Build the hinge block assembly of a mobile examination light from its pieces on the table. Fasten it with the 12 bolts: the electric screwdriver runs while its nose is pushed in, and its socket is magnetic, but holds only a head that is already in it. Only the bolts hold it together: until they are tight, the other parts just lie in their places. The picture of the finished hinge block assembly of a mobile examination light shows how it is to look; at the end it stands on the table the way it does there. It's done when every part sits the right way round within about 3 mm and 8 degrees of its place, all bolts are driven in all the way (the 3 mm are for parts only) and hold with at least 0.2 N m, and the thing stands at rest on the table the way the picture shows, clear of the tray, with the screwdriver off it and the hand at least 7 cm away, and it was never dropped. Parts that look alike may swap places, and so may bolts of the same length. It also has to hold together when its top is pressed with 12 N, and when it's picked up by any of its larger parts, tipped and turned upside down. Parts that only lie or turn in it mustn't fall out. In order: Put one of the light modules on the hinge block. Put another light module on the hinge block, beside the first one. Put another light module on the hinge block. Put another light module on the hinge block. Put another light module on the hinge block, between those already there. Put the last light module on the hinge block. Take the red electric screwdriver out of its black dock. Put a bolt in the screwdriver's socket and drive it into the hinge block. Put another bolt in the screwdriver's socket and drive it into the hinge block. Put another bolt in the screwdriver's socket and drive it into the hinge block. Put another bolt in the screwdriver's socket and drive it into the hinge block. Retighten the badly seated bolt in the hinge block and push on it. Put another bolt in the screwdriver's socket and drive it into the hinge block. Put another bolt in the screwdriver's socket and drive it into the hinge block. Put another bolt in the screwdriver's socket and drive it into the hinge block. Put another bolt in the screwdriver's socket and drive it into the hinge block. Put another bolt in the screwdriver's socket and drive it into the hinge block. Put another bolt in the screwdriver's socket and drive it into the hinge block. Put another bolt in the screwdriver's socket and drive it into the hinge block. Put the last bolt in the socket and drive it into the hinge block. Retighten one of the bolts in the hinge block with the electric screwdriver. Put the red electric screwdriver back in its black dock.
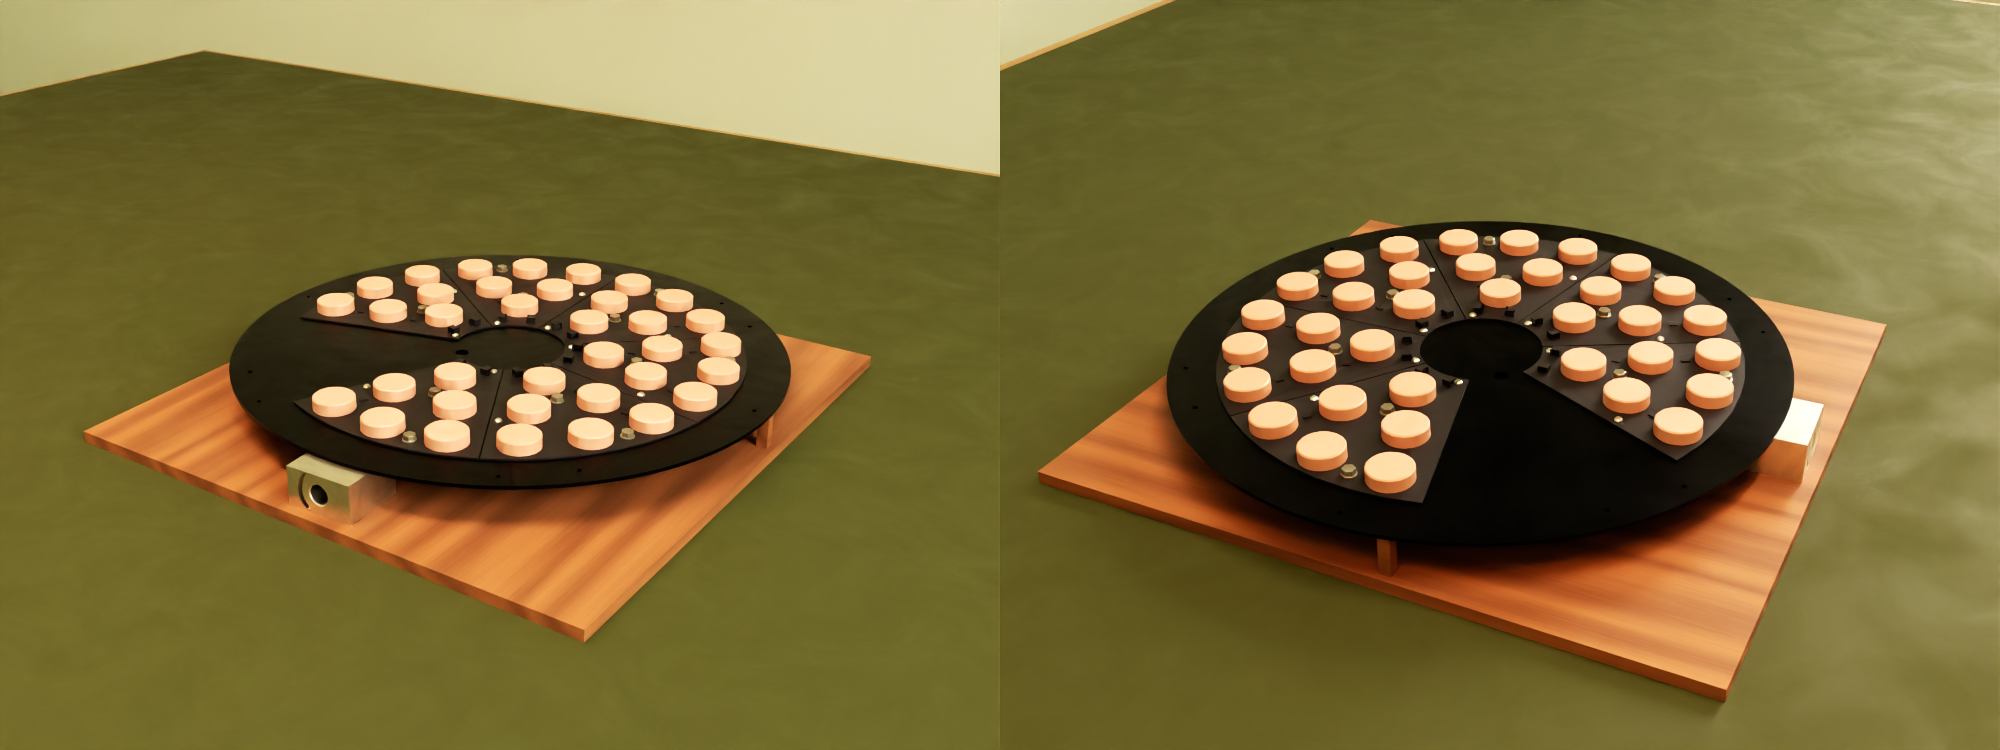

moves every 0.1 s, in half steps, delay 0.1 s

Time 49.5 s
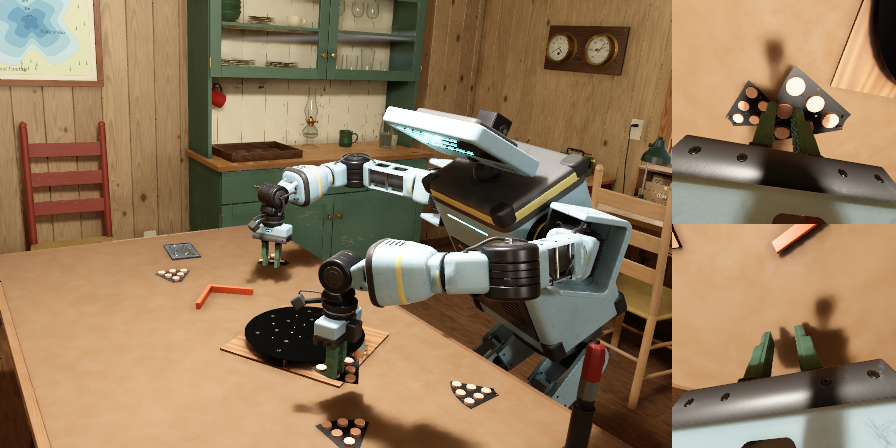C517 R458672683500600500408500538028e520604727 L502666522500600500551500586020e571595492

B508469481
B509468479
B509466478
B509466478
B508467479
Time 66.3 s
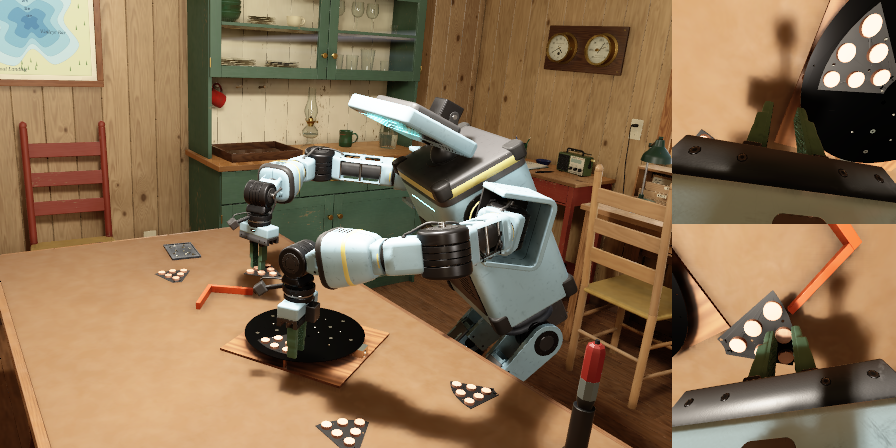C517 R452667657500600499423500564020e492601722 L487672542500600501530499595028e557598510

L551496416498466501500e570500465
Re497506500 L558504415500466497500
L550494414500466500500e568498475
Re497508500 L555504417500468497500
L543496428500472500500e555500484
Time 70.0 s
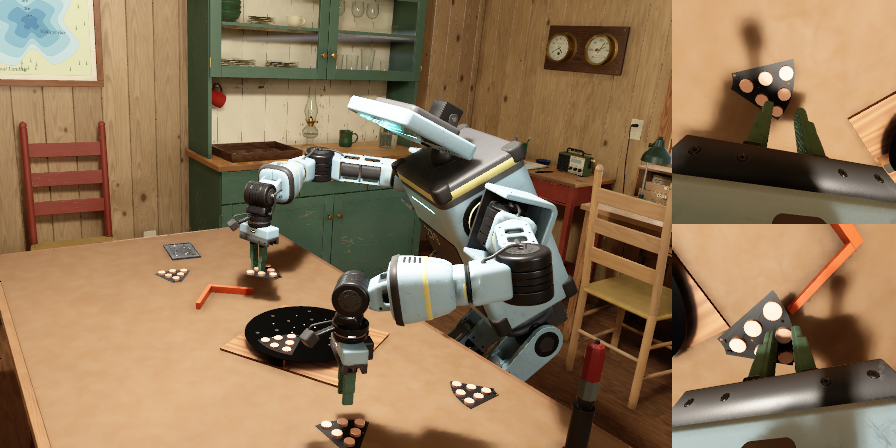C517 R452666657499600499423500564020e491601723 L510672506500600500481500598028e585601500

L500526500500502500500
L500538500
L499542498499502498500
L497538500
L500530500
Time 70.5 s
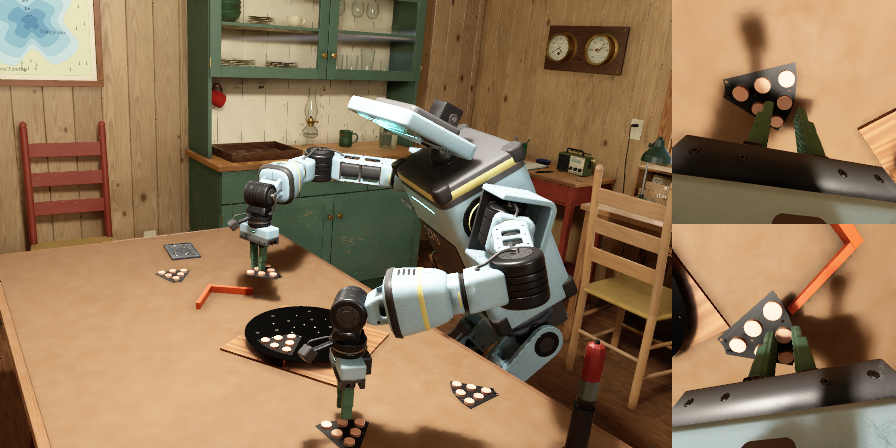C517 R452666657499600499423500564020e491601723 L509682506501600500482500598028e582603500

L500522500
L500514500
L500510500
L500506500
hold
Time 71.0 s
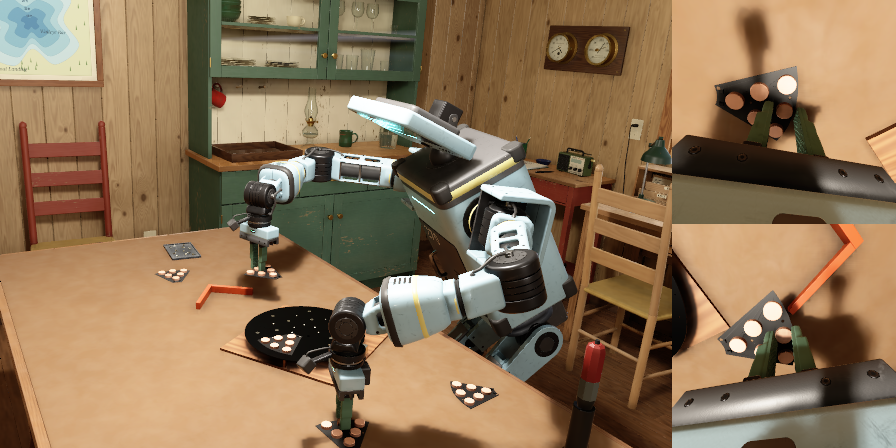C517 R452666657499600499423500564020e491601723 L510686506501600500482501598028e581604500

hold
L500500500500500500472
hold
hold
hold
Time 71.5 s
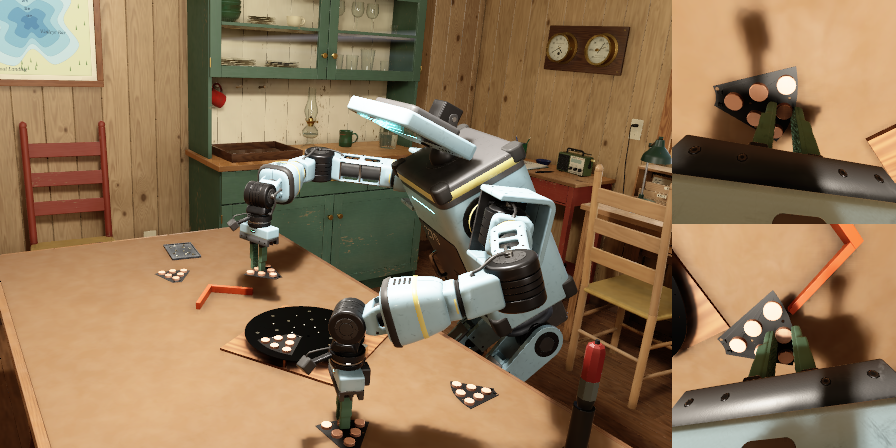C517 R452666657499600499423500564020e491601723 L510686506501600500482501598020e581604500

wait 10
L500498500
L500492500
L500480500
L498468501
L499456508500508500500
L501452520500518500500
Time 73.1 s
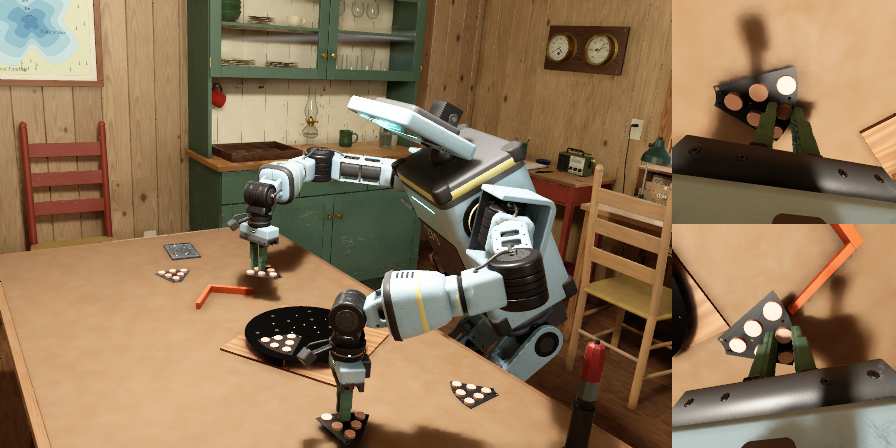C517 R452666656499600499423500564020e491601723 L509679507501600500485500599020e583603500

L503456537500532500500
L504466553500546500500e498484501
L503480567502560499500
L503494577502568499500
L506500580500570500500
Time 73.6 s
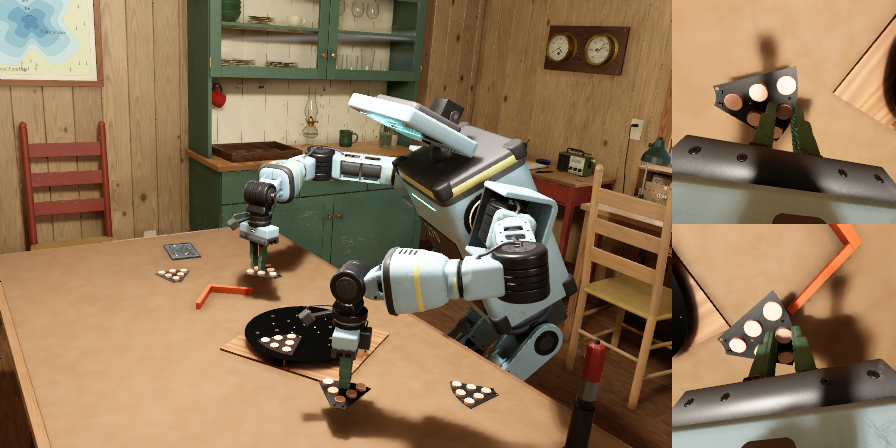C517 R452666657500600499423500564020e492600722 L511671522501600500532500595020e582600500

L504496581500570500500
L506498583502570499500e470490508
Re497506500 L504500581502570499500
L504498581500572500500e462490512
Re500506500 L504498581500572500500
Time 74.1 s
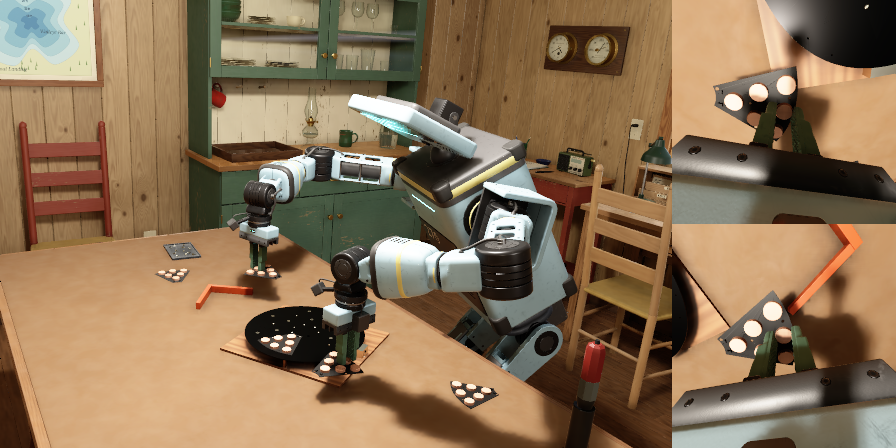C517 R452667657500600499423500564020e492600722 L512671545501600499585500553020e574599502

L500492582501570502500
L507502581502570499500e449492521
L503496580500570500500
L503500580500570500500
L501504574500562500500
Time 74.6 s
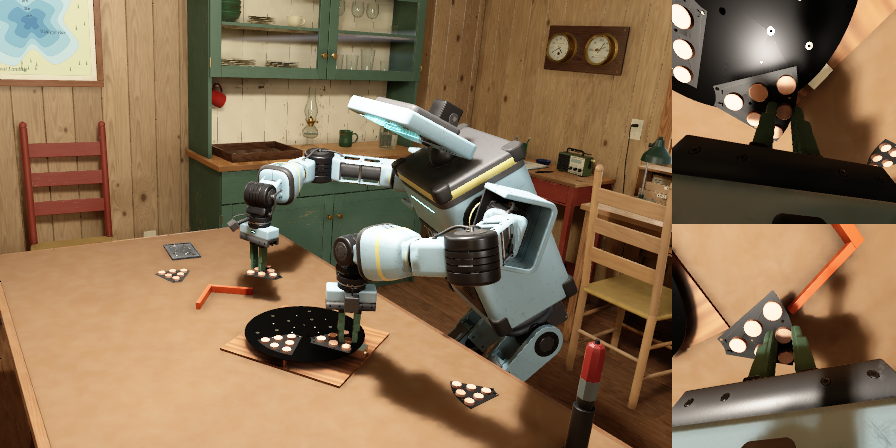C517 R452666657499600499423500564020e491601723 L513670567500600499599500488020e559596509

L501512562502552499500
L501518544502538499500
L502524527500524500500e476504515
L502522511500512500500
L500516503
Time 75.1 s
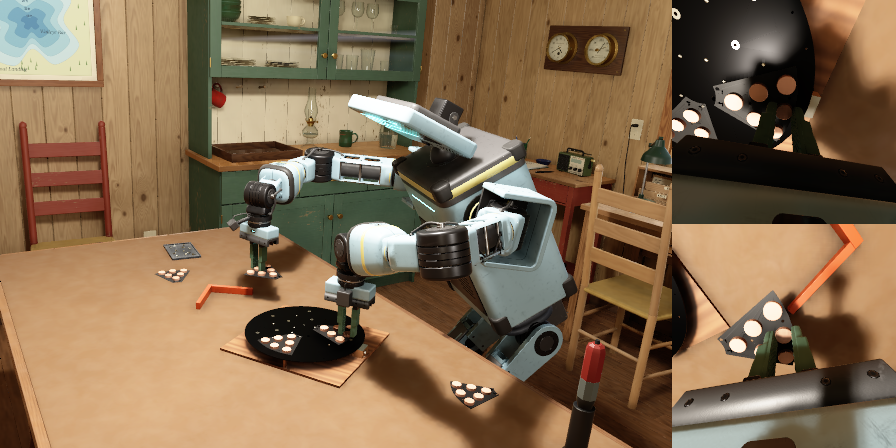C517 R452666656499600499423500564020e492601722 L514675578500600499590500457020e550598514

L500510500
hold
hold
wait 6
L502502499501500502500
L502504499
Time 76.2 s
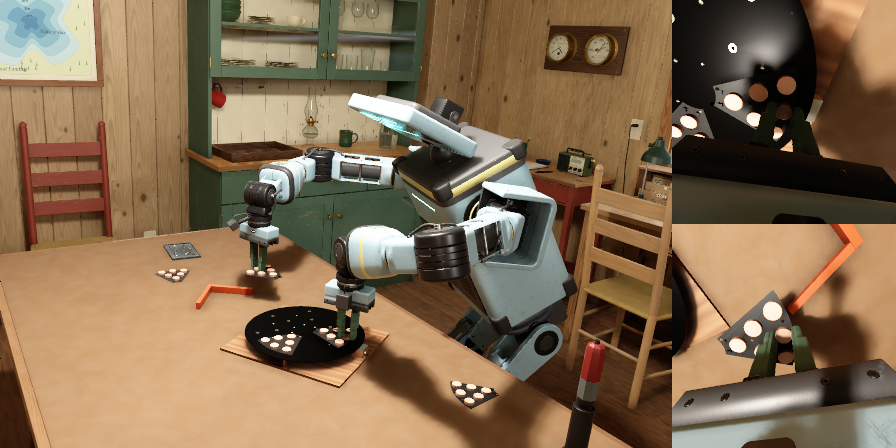C517 R452666657499600499423500564020e492601722 L514676578500600499590500457020e551598514

L502508499501500502500
L500510500
L500510500
L500508500
L500506500
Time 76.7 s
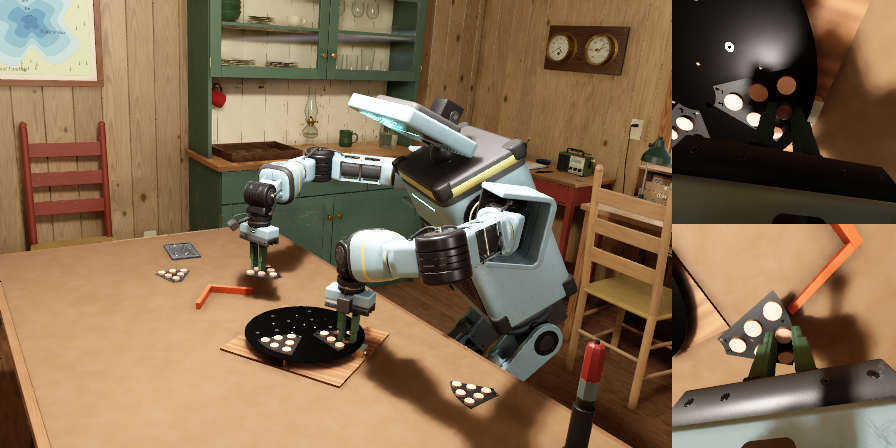C517 R452666657499600499423500564020e492601722 L514678577499600500590501457020e551600514

L500506500
L500506500500500500500
hold
L500506500500500500515
L500506500499500498508
L500504500
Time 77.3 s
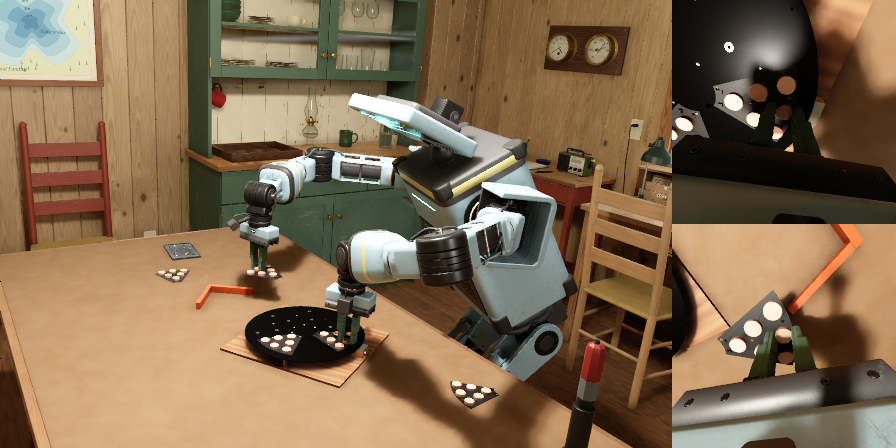C517 R452666657499600499423500564020e492601722 L514679577498600500590502457034e551600514

L500502500
hold
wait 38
L500496500
L502492499
L500482494501498502500
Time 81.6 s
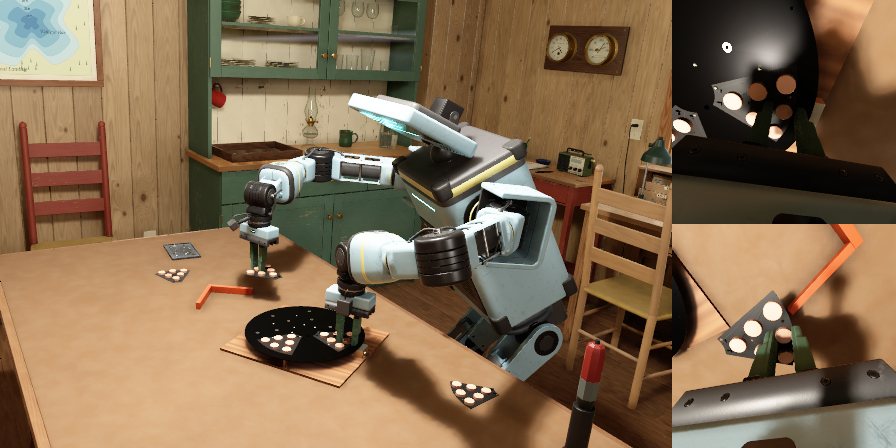C517 R452666657499600499423500564020e492601722 L514679577499600500590501457028e551600514

L500474484501494502500
L501472465500486500500
L503476442500480497500
L504484419502472499500
L505492405500466500500e575496464
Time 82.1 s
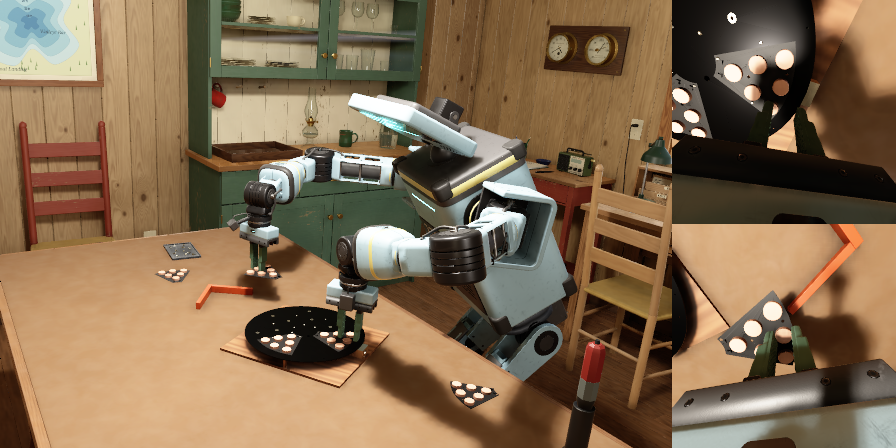C517 R452666657499600499423500564020e492601723 L514672568499600500595501469028e562598507

L506498397500462500500
L504500395500462500500
L506500394499462498500
L506498394499462498500
L506498397500462500500
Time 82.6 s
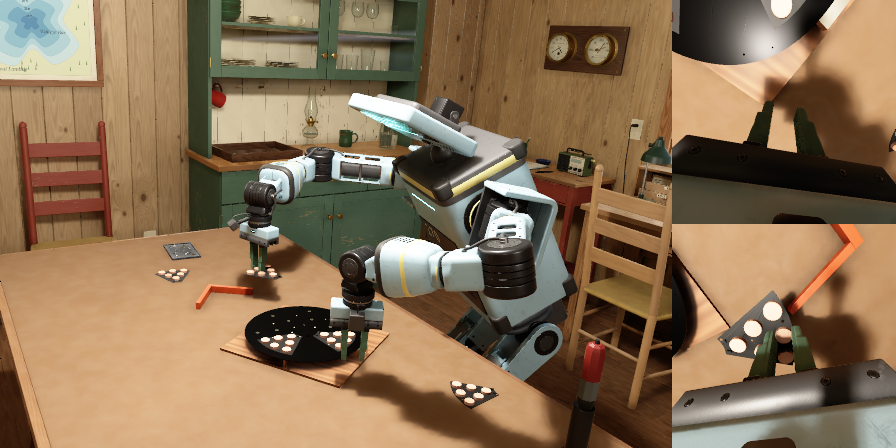C517 R452666657499600499423500564020e492601722 L515672539499600500600501504028e582600500

L506500397500462500500
L504500395499464498500
L504502395499464498500e527498498
L506502397500462500500
L506500394498462501500
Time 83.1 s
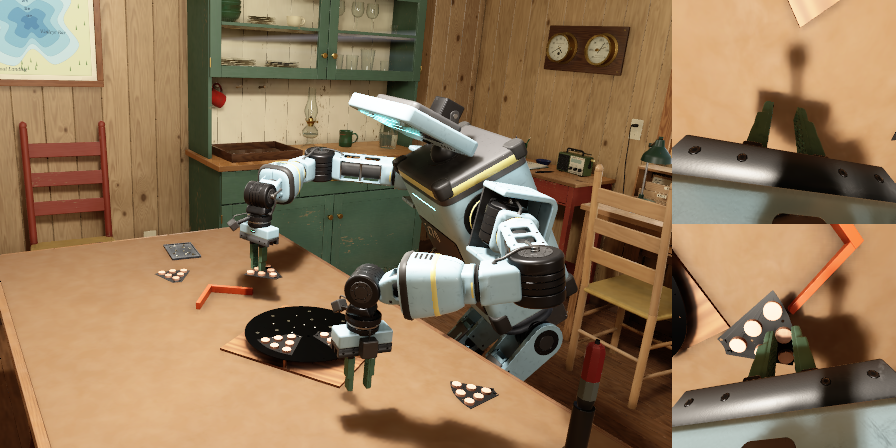C517 R452666657499600499423500564020e492600722 L517672510499600501592500539028e592600499

L510502396499462498500
L513500399500462500500
L521500399498462501500
L532500403497464500500
L543500407499464498500
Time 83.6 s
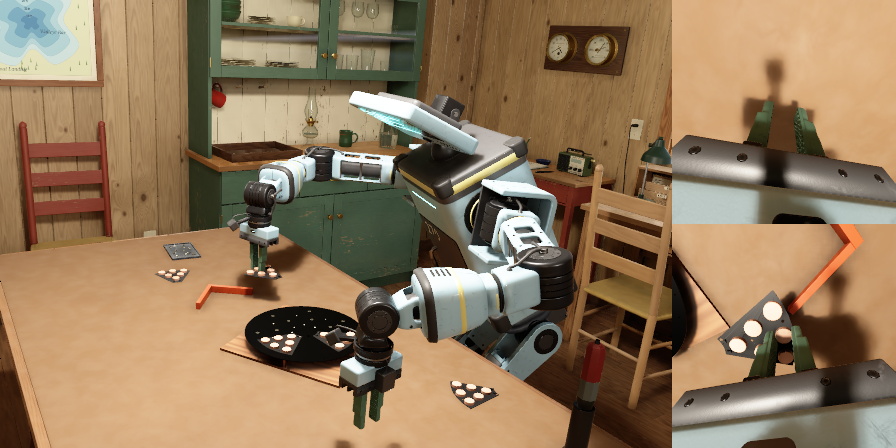C517 R452666657499600499423500564020e492600722 L521672482499600501572500570028e595602498

L550500408500464500500
L556500412500464500500
L554500416500466500500
L548500424497470500500
L540500436497474500500
